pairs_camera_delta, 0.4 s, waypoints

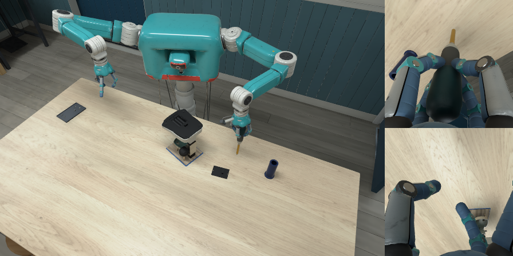R -415 -213 1257, 1 67 74, 99 7 -8, 32, tips 0 -23 123, 96 0 108, 0 23 123, -93 0 112. L 223 25 1179, 11 71 70, -89 -24 38, 17, tips 0 13 121, 15 0 122, 0 -17 123, -17 0 122. Base. Camera 1079, -1 -67 -74

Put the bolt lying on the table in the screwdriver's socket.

R: position x=+0 y=+0 z=+0 grip=+1 thumb thumb_x=+0 thumb_y=+0 thumb_z=+0 index index_x=+0 index_y=+0 index_z=+0 middle middle_x=+0 middle_y=+0 middle_z=+0 ring ring_x=-3 ring_y=+0 ring_z=-3 | L: position x=+0 y=+1 z=+2 grip=-15 thumb thumb_x=+0 thumb_y=-19 thumb_z=-12 index index_x=-30 index_y=-2 index_z=-23 middle middle_x=+0 middle_y=+31 middle_z=-21 ring ring_x=+31 ring_y=-2 ring_z=-23 | base forward=+0 left=+0 turn_left=+0.0
